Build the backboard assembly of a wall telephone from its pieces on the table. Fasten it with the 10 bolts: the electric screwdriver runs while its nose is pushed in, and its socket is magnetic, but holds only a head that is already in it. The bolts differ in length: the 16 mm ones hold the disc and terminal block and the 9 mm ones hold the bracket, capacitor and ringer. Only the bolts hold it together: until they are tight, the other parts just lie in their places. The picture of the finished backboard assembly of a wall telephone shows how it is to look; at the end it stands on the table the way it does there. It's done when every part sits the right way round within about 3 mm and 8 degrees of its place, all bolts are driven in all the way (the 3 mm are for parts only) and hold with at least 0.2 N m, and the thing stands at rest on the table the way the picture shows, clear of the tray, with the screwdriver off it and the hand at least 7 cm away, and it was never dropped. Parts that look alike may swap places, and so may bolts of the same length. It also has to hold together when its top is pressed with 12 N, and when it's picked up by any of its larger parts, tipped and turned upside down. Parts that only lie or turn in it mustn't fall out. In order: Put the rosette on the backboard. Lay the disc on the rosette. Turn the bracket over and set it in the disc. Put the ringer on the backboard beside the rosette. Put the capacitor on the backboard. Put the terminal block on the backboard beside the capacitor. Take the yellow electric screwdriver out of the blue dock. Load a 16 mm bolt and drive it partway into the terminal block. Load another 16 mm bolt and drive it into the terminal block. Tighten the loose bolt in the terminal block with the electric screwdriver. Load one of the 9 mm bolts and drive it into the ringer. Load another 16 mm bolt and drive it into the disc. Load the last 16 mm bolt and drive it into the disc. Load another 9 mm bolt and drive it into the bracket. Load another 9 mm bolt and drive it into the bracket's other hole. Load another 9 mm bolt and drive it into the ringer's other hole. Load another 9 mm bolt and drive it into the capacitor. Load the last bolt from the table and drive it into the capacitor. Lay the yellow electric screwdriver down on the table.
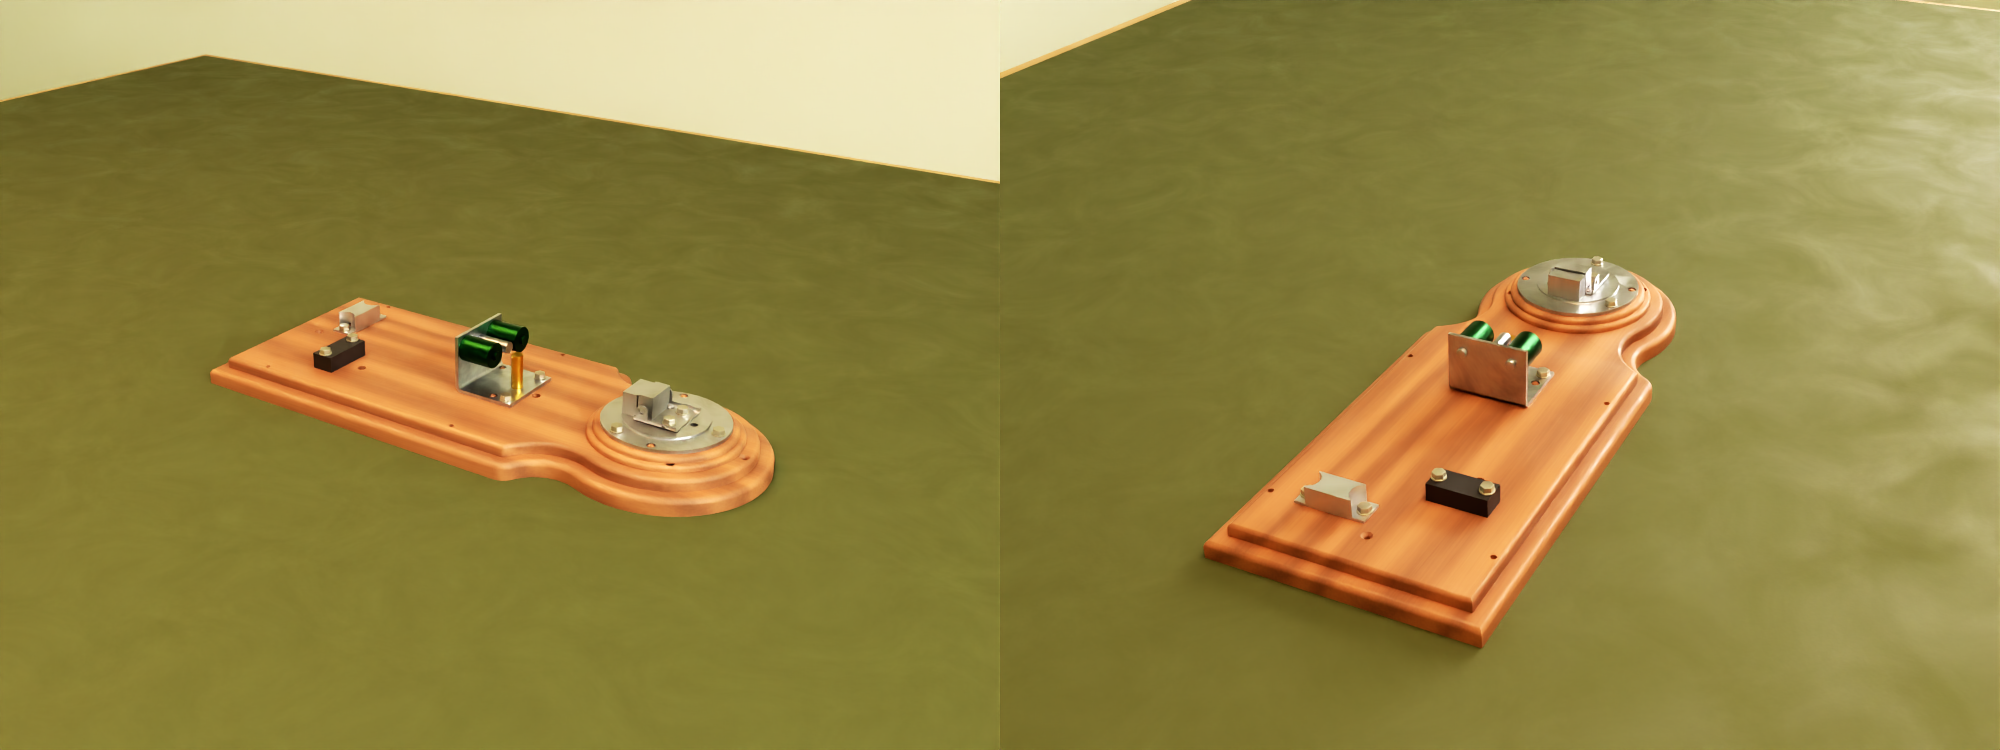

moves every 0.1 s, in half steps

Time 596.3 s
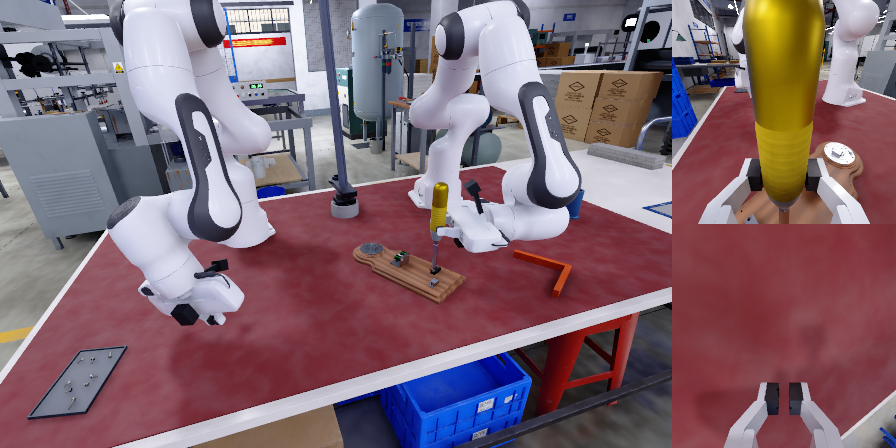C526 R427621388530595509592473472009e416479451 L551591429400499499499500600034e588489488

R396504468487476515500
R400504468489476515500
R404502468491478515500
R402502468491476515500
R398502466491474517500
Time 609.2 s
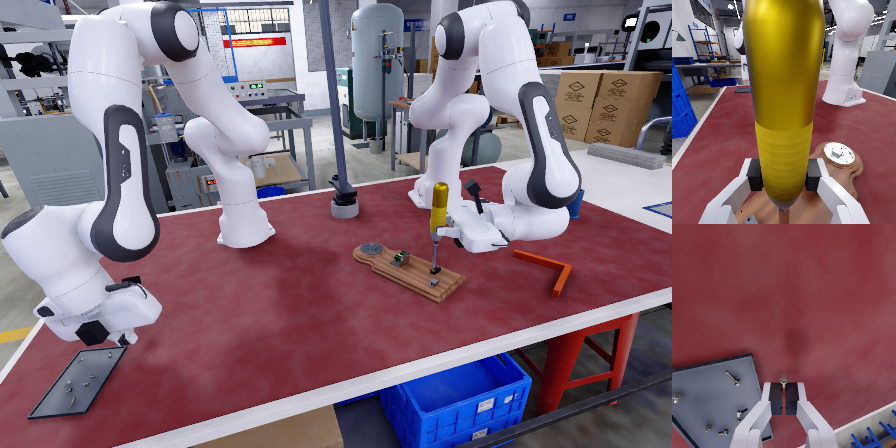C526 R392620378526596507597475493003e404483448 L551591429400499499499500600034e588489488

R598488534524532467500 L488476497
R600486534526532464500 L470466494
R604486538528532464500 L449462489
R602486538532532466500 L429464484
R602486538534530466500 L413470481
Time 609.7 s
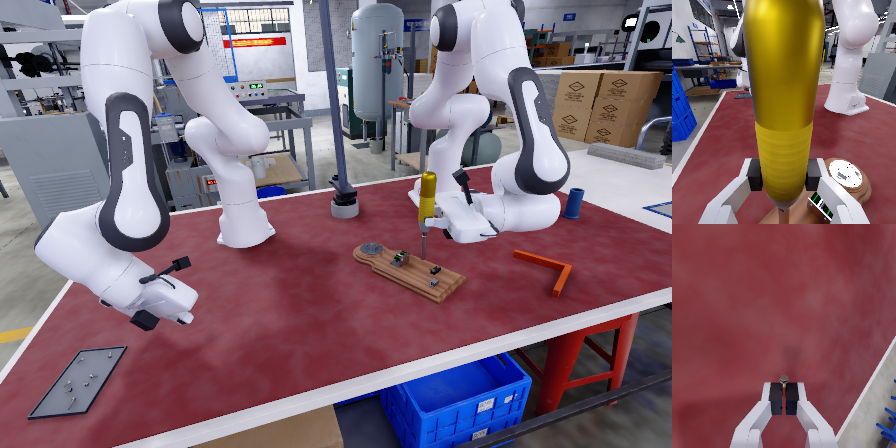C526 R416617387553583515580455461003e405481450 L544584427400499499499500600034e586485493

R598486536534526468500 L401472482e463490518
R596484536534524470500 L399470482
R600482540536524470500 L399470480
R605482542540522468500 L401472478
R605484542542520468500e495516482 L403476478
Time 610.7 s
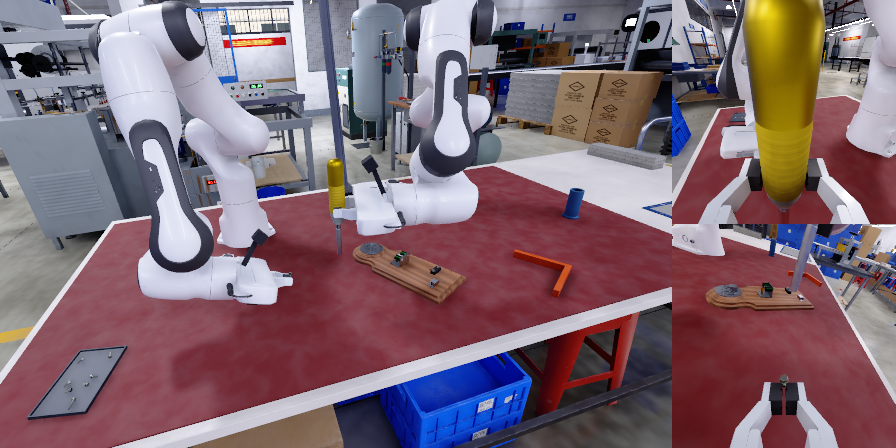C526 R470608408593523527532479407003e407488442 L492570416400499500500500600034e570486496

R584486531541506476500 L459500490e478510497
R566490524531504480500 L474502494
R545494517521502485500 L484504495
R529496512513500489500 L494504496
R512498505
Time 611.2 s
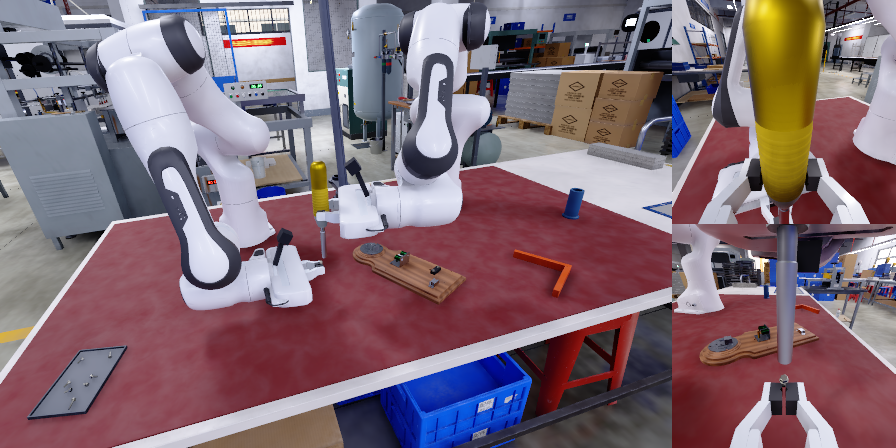C526 R486606414596501527527499404003e407495436 L485571414400499499499500600034e566488495

L500498500
hold
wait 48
L500500500
L500504500
L500506502
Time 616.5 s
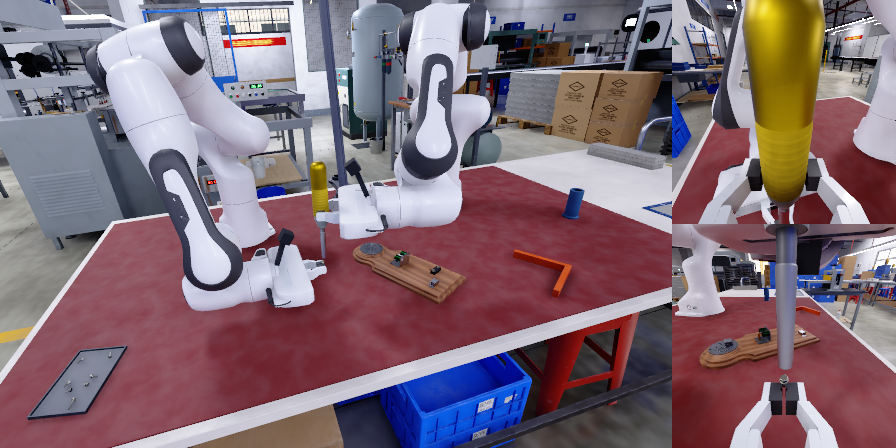C526 R487606414596500528528500404003e407495435 L485571414400499499499501600034e566488495

L500508502
L500510500
L500512500
L502510500
R500498500502500500509 L502508500
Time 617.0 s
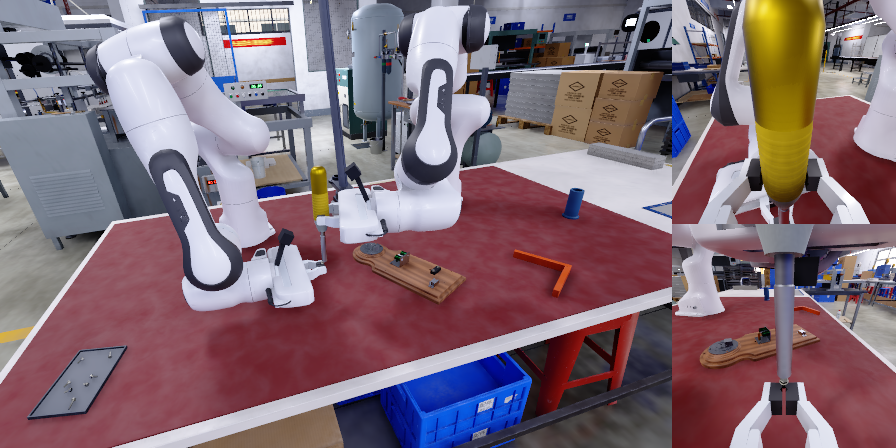C526 R486606414596500527527500404003e407495435 L485574414400499499499501600034e566489494

L502506500
hold
L500500500
L500496500
L498494500
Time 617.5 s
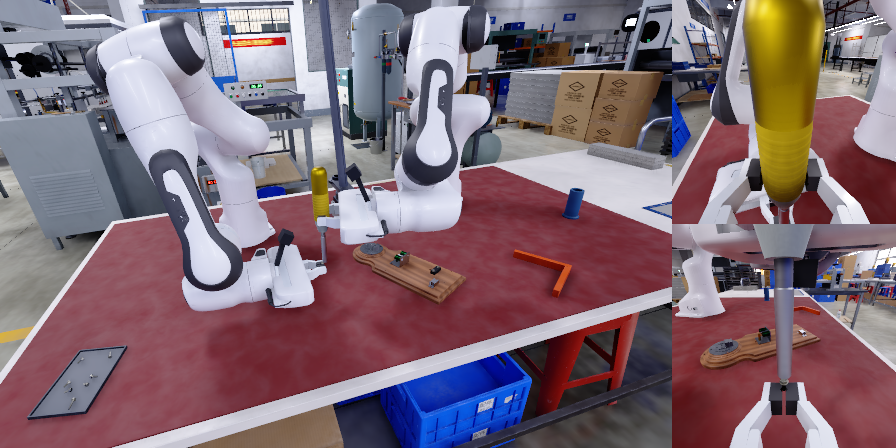C526 R486606414596500527527500404003e407495435 L485574414400499499499500600034e566489494

R500500500 L494496498
L492498498
R500500500 L494500500
L498502500
L500506500
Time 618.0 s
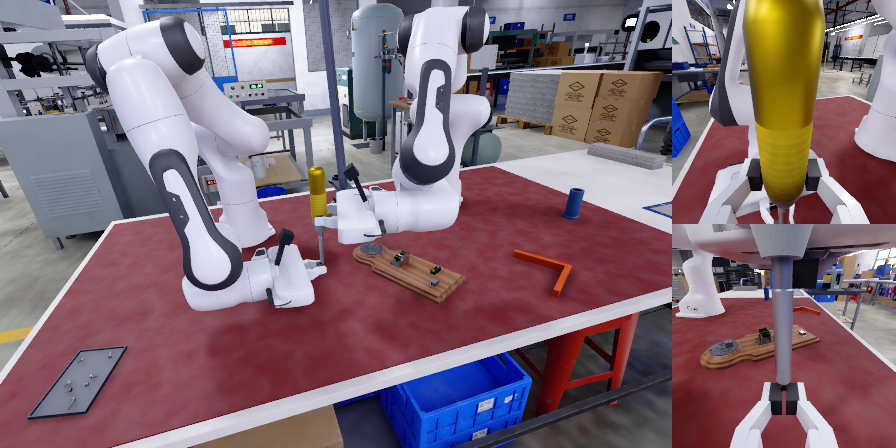C526 R487606414596500528528500404003e407495435 L484574414400499499499501600034e566490494

L500508500
L502508500
L502508500
L502510502
hold
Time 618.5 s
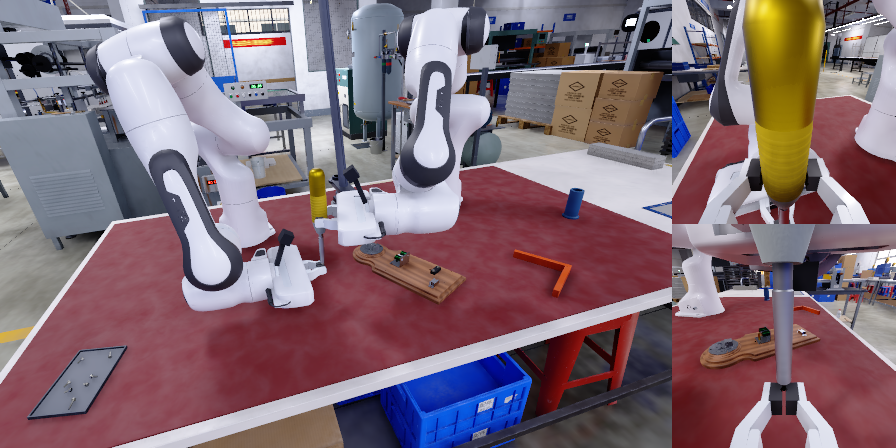C526 R486606414596500527527501404003e407495435 L484575414400499499499501600034e566490493

hold
L500506500
L500504500
hold
L500502502
L502502502
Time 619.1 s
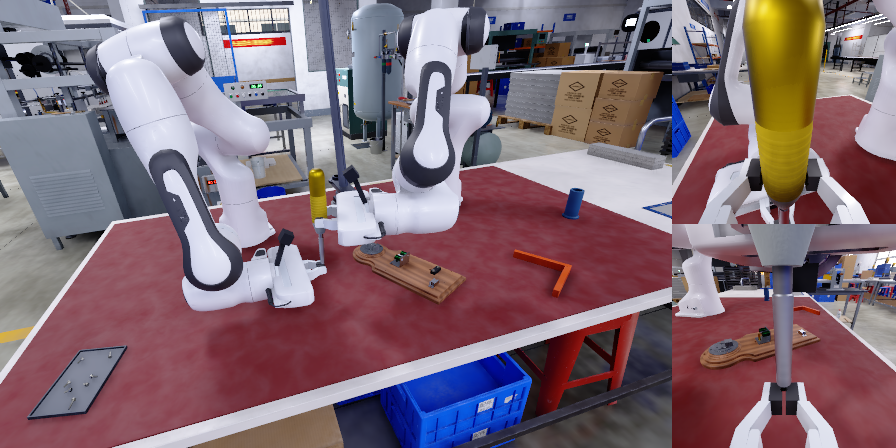C526 R487606414596500527527500404003e407495435 L484575414400499499499501600034e566490493

hold
hold
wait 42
R500498500500500500515
R500500500500500500512
hold
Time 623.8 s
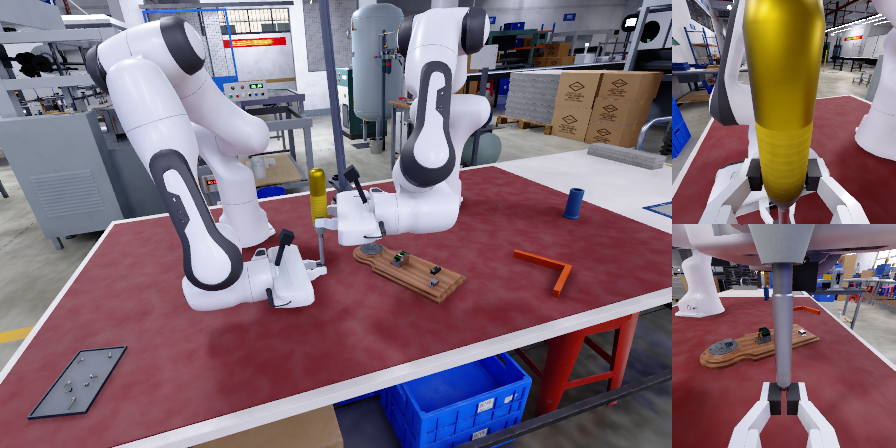C526 R487606414596500527527500404004e408495435 L484575414400499499499501600034e566490493

R500498500 L500502500
hold
hold
hold
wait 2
L502498502
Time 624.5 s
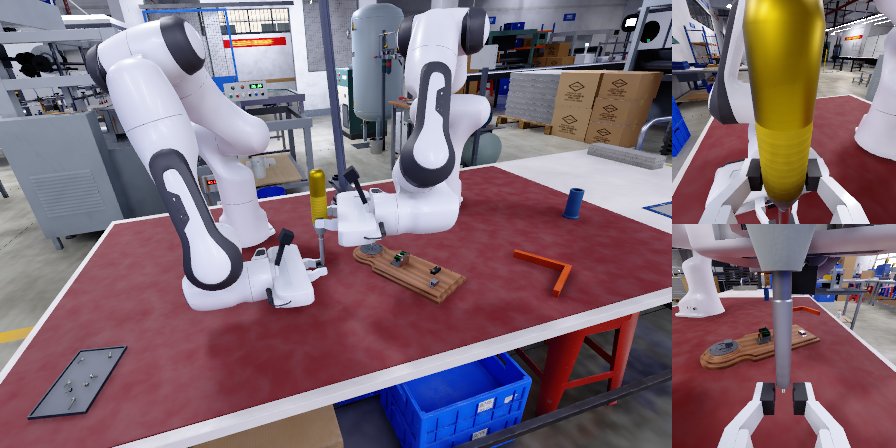C526 R487606414596500527527500404015e407495435 L484575414400499499499501600034e566490493

L508496502
R508502498 L518494505
R520502495498500504497 L531494510
R545506489496500508509 L543498520
R571512478495500512500 L556504531
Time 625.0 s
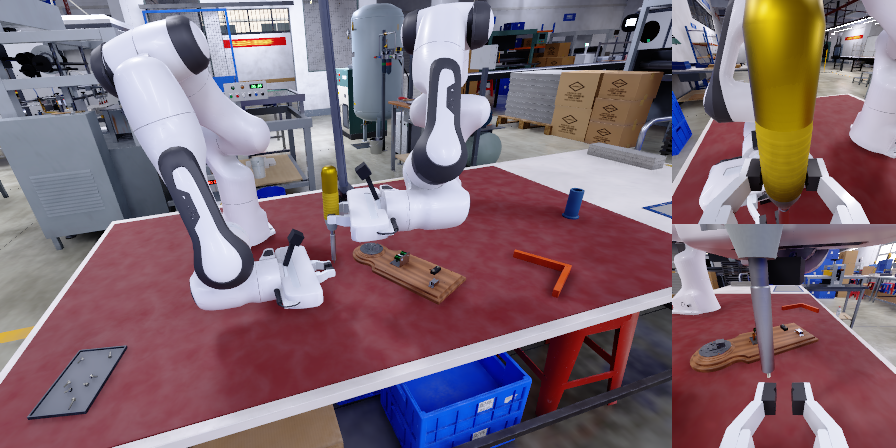C526 R493607412596504528528500404014e410495435 L492575417400499498498501600034e568487495

R591516477495500516497 L566510540
R597516480495502520500 L575516550
R594516495493502522500 L579522557e523480515
R583518509493502524497 L578524560
R566520528493502524500 L575524558
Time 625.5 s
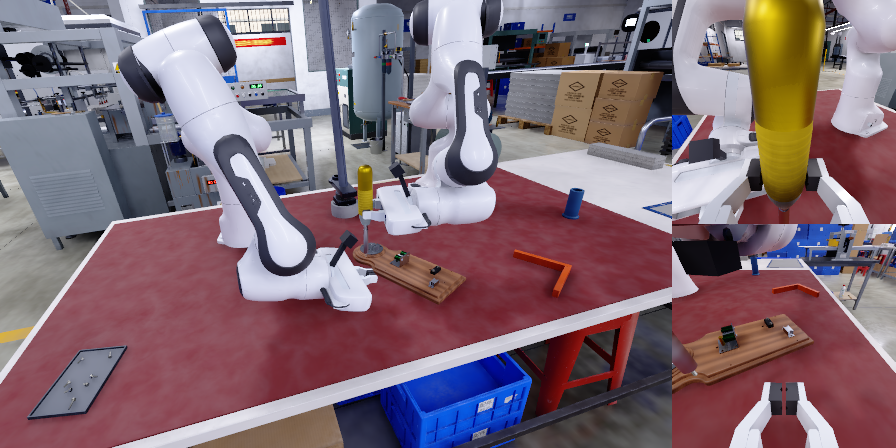C526 R515611410594520527528500404003e424496434 L509579430400499498498501600034e575482499

R545520545493502522506 L575524554
R524522569493500522500 L571528548
R507522590493500522500 L560534541502502500500
R497522594493500522500 L544536530
R493522585495500518500 L523534519
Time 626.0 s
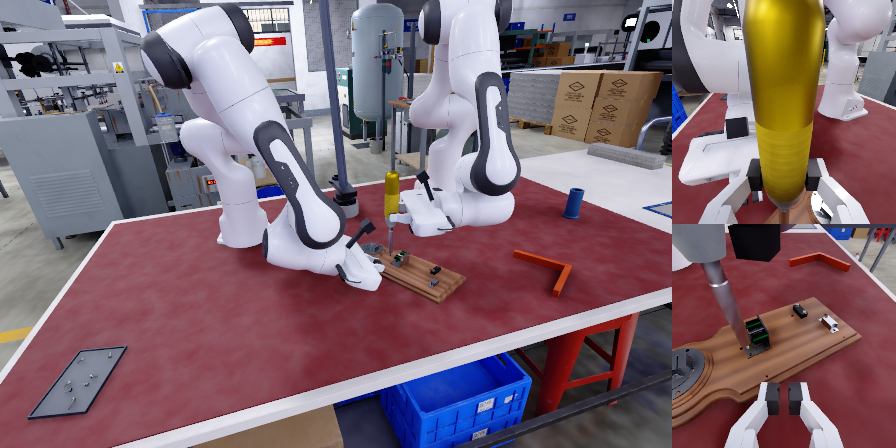C526 R520617431587542524527500404008e433491440 L527588442400499499499500600034e580481498

R492522563497500514500 L511528509
R492522543499500510500 L504524504
R497516522 L500514500
R499510510 L500508500
R498506502
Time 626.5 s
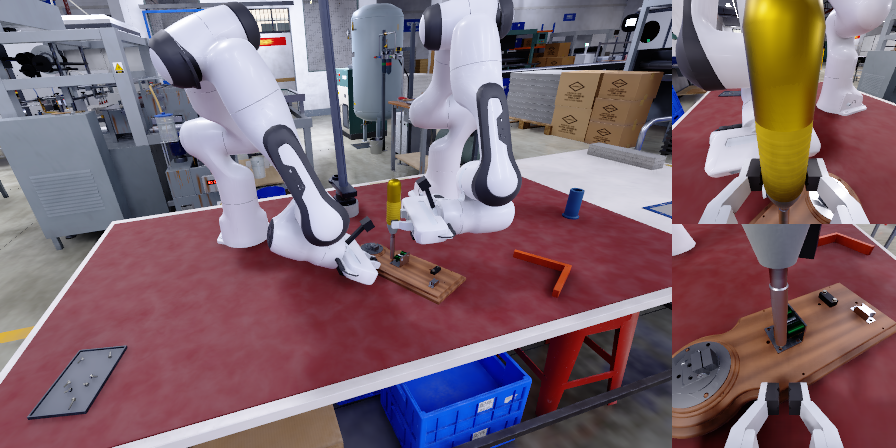C526 R519621439585547524527500404008e436490441 L528593443400499499499500600034e580485494

L500500500
hold
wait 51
L500500500
L500502502
L500502502
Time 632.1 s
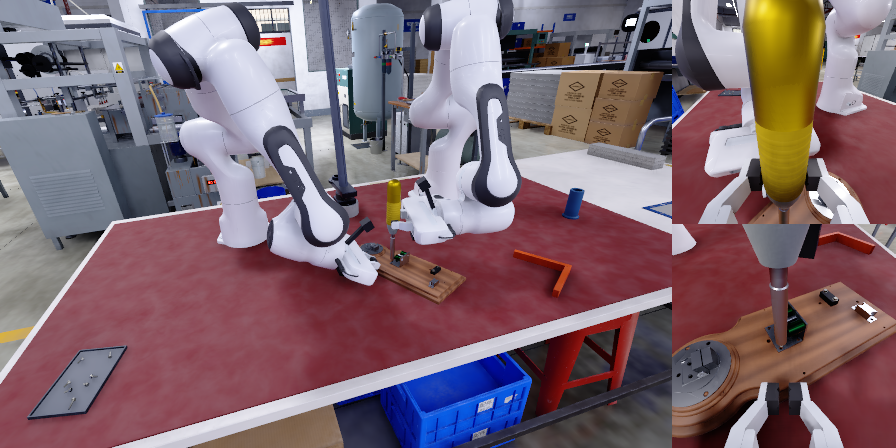C526 R519622439585547524527500404008e436491441 L528593443400499499499500600034e580485494

L500502502
L500502500
L500504500
hold
L500502500
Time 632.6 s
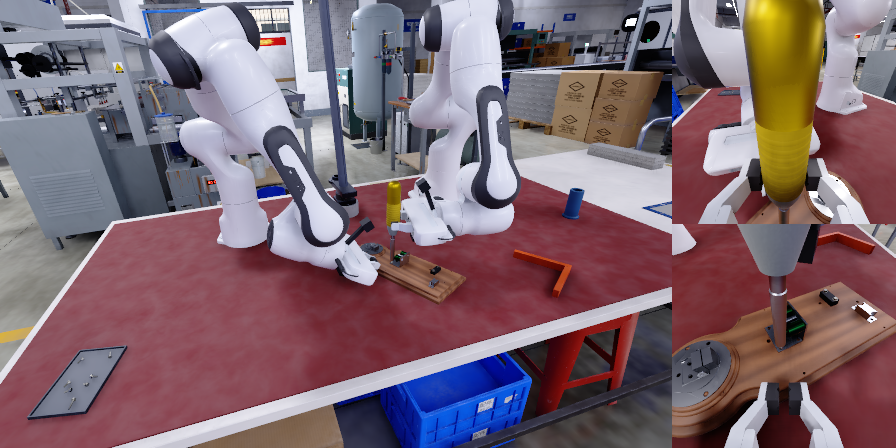C526 R519622439585547524527500404008e436491441 L528594443400499499499500600034e580485493

L500504500
hold
L502502500
L502500500
hold
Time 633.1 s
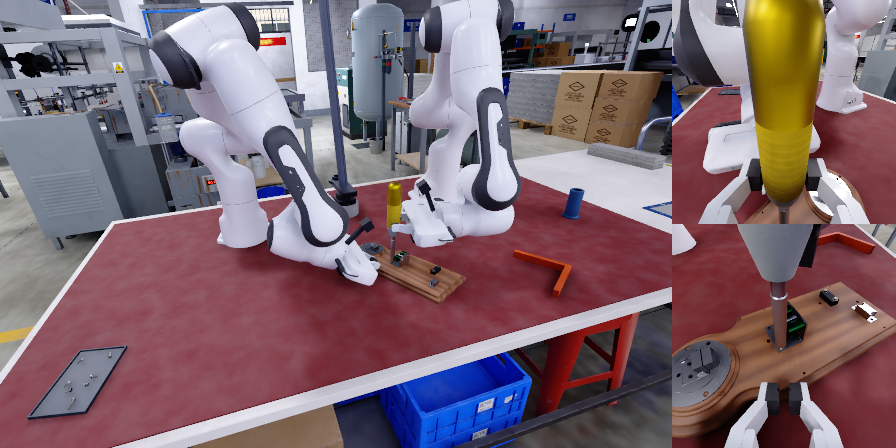C526 R519622439585547524527500404008e436491441 L528595443400499499499500600034e580486493

hold
hold
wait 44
L498498500
hold
L498500500
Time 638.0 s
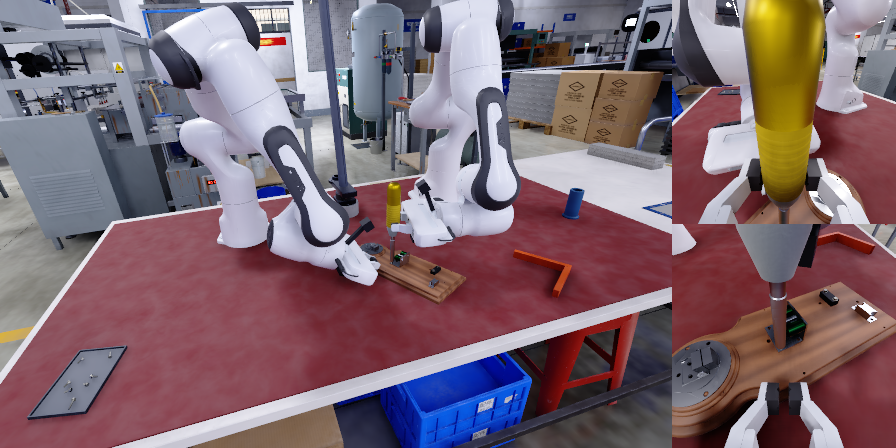C526 R519622439585547524527500404008e436491441 L528595443400499499499500600034e580486493

L500502500
L500502500
L500502500
hold
L500502500
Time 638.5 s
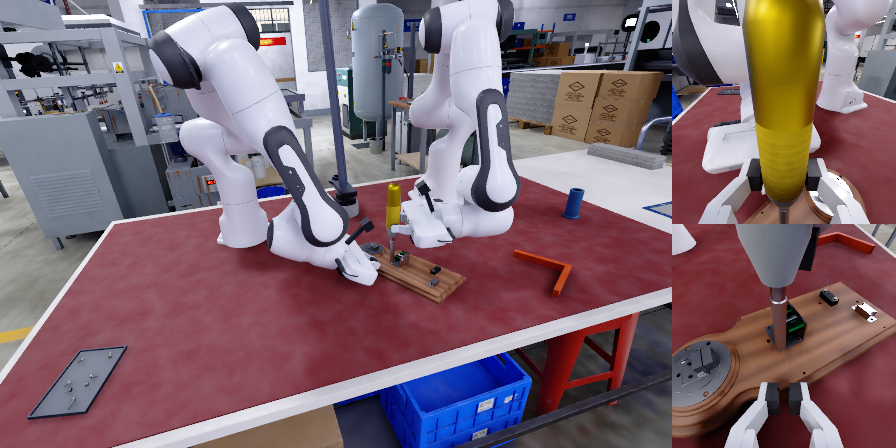C526 R519622439585547524527500404008e436491441 L528595443400499499499500600034e580486492

hold
hold
L500504502
hold
hold
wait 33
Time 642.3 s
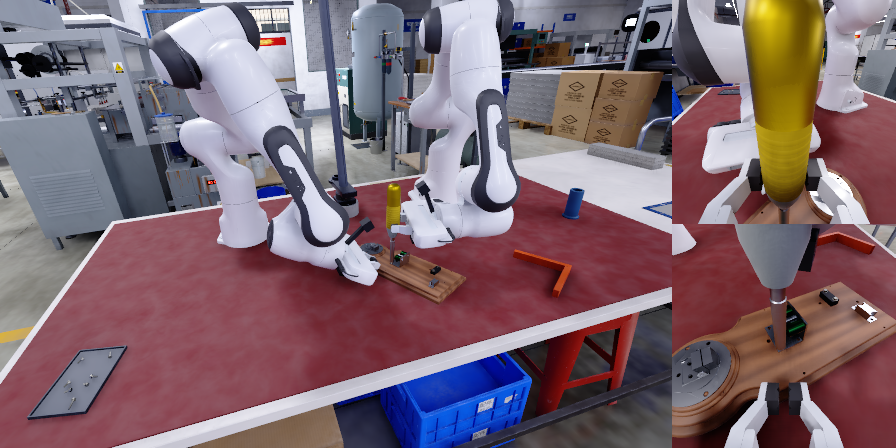C526 R519622439585547524527500404008e436491441 L528595443400499499499500600034e580487492

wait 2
L500504500
hold
L500506500
hold
Le492504496
L502504502
L500506502
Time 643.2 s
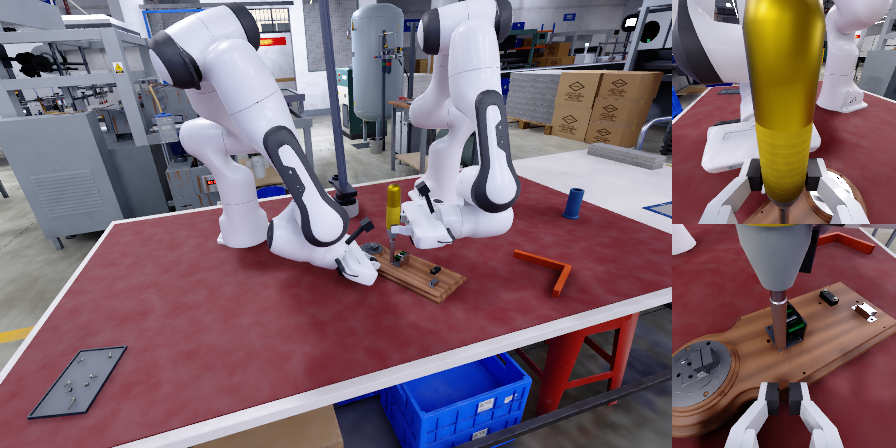C526 R519622439585547524527500404008e436491441 L528596443400499499499500600034e579487492

hold
hold
hold
hold
hold
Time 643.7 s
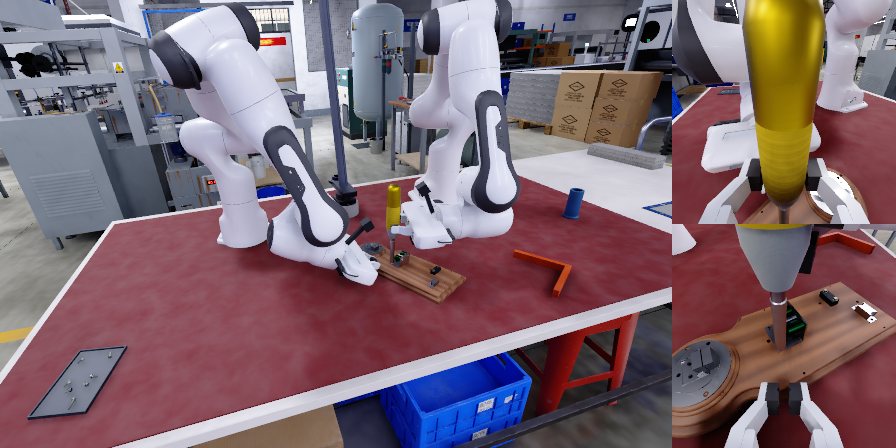C526 R519622439585547524527500404008e436491441 L528596443400499499499500600034e579487492

hold
hold
hold
hold
hold
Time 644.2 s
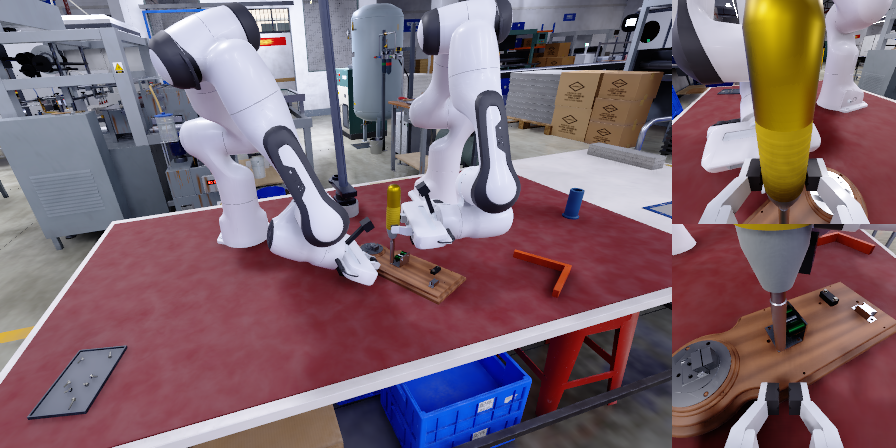C526 R519622439585547524527500404008e436491441 L528596443400499499499500600034e579487492

hold
hold
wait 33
R500500500500498500500
R500498502498490502500
R500498506496480502500
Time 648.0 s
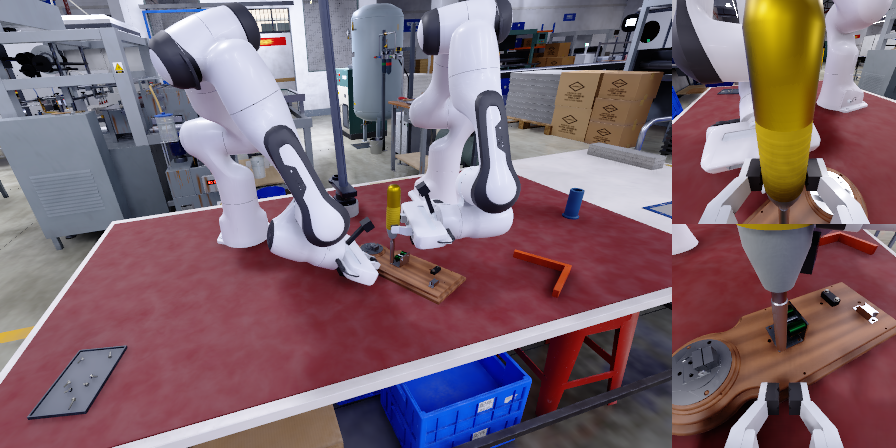C526 R519622439584547526530500405008e436490441 L528596443400499499499500600034e579487492

R501498510496464504500
R499500514494450508500 L500506502
R499498516492438508500
R499498518492434508500 L500506500
R497500514494438508500 L500506500
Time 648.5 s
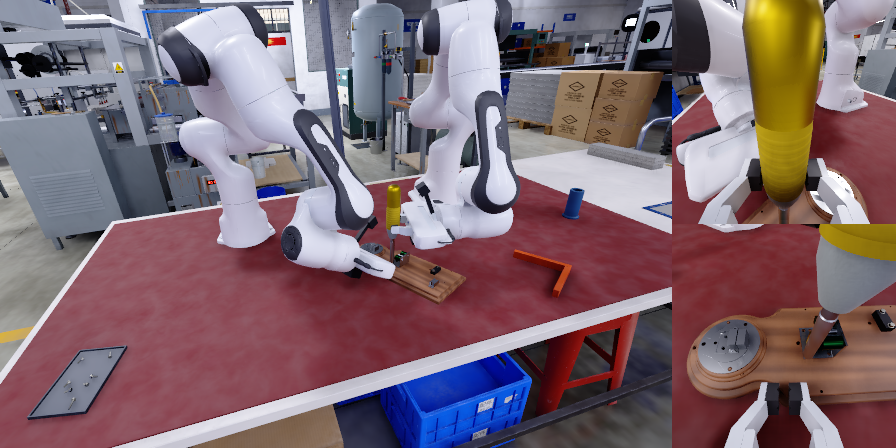C526 R519621443561554558570499428008e441490443 L528596443400499499499500600034e579487492

R497502512494446506500
R496504508496464504500
R498504504498482502500
R498506502 L500506502
hold
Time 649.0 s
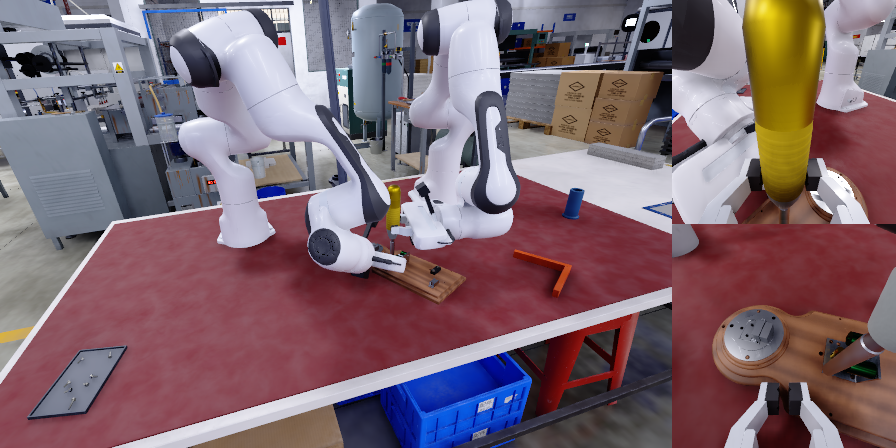C526 R518622445540557572587500451008e445492443 L528596443400499499499500600034e579487492

R500502500
R500502498 L500506500
hold
R500502500
hold
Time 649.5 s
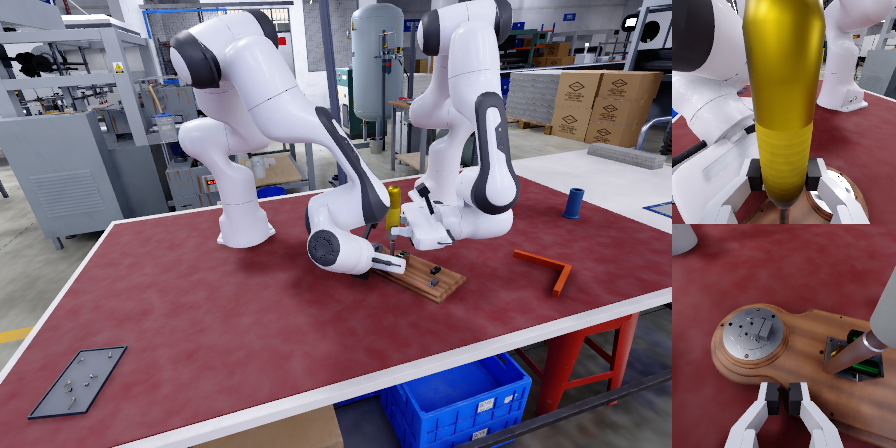C526 R518623444540557571587500451008e445492443 L528597443400499499499500600034e579488491

hold
R500502502
hold
R502502500
hold
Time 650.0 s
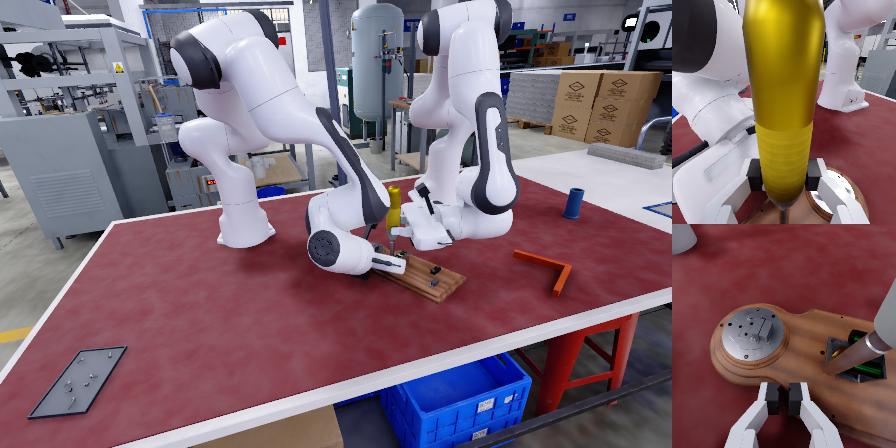C526 R518623445540557571587500451008e445493442 L528597443400499498498500600034e579487492

R500502500
L500506502
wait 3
L502504500
hold
L502506500
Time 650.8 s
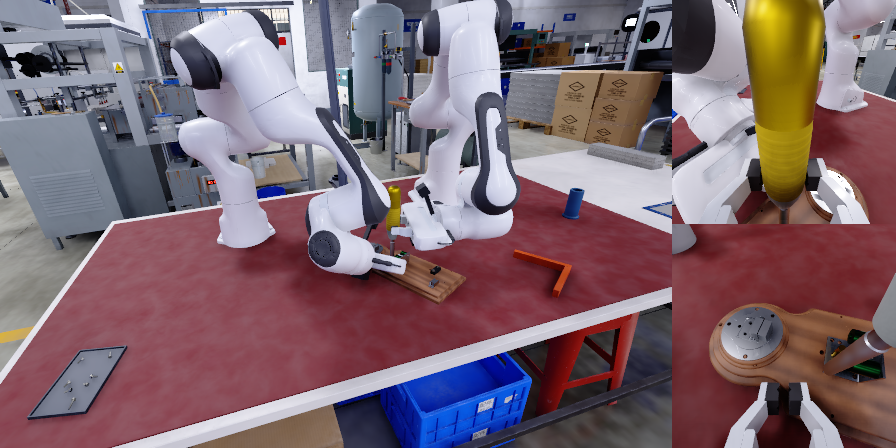C526 R518623445540557571587500451008e445493442 L528597443400499499499500600034e579488491

hold
hold
hold
hold
hold
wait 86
